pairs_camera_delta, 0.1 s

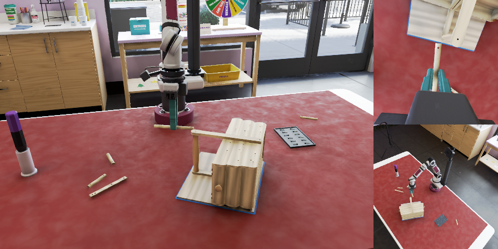R -39 0 934, 1 92 39, -17 38 -91, 10. Camera 570, -2 -89 -45

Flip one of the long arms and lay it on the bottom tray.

position x=+52 y=-15 z=-17 rotation rx=-0.3 ry=-9.2 rz=-5.1 grip=-10
